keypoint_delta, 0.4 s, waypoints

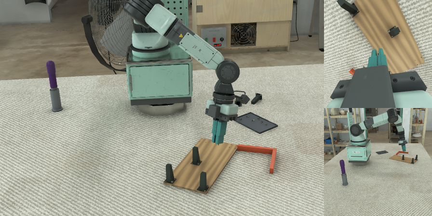R 146 742 1335, -15 97 -21, -65 6 75, 5. Camera 840, -2 42 91, 100 4 0

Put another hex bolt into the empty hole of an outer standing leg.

R386503357557506546566505563
